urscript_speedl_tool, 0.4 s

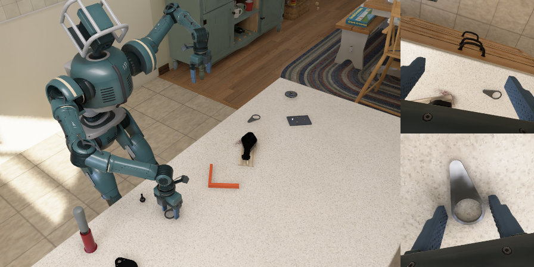R -165 1185 1038, 2 100 3, 75 0 -66, 58. L -30 924 1673, 0 100 0, 60 0 80, 110. Base. Camera 1199, -2 61 79, 100 4 0

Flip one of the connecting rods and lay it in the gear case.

speedl(in_tool([-0.001, 0.000, 0.001, -0.02, -0.01, 0.00]), a=5) # right
rq_move(212) # right
speedl(in_tool([0.000, 0.000, 0.000, 0.00, 0.00, 0.00]), a=5) # left
rq_move(0) # left
set_base([0.000, 0.000, 0.000])
